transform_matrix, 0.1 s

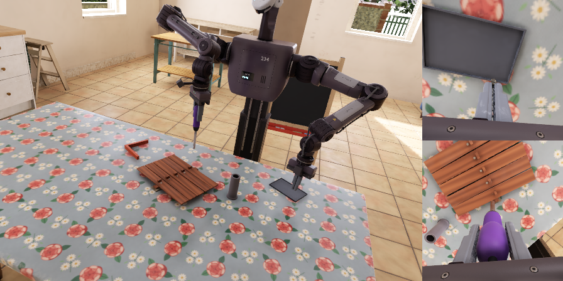R 436 -147 292, 0 0 -100, -69 -72 0, 35. L 375 316 58, 13 -5 -99, 33 94 0, 2. Base. Camera 1495 277 781, -84 -28 -46, -37 92 12
right matrix: 0.719 -0.695 -0.001 0.436 -0.695 -0.719 -0.002 -0.147 0.001 0.002 -1.000 0.292; gripper: 0.035
left matrix: -0.936 0.329 0.127 0.375 0.326 0.944 -0.045 0.316 -0.135 -0.001 -0.991 0.058; gripper: 0.002
base: 0.000 0.000 0.000

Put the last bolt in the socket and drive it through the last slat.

right matrix: 0.719 -0.695 -0.001 0.437 -0.695 -0.719 0.000 -0.147 -0.001 0.001 -1.000 0.293; gripper: 0.000
left matrix: -0.824 0.555 0.110 0.377 0.550 0.832 -0.077 0.291 -0.134 -0.002 -0.991 0.065; gripper: 0.000
base: 0.000 0.000 0.001
